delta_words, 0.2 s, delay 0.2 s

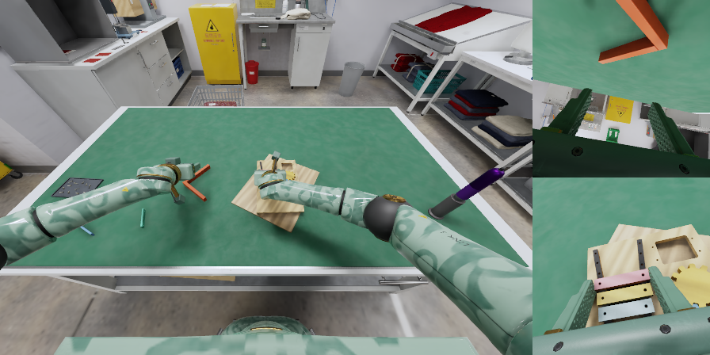R 11 538 487, -3 58 81, 100 0 3, 68. L -296 475 458, -4 57 82, -100 0 -4, 73. Base. Head 0 50. Camera 580, 0 76 65, 100 0 0

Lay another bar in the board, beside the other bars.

R down 1 tipaway 0 open 15 L right 0 tipaway 0 B500500500
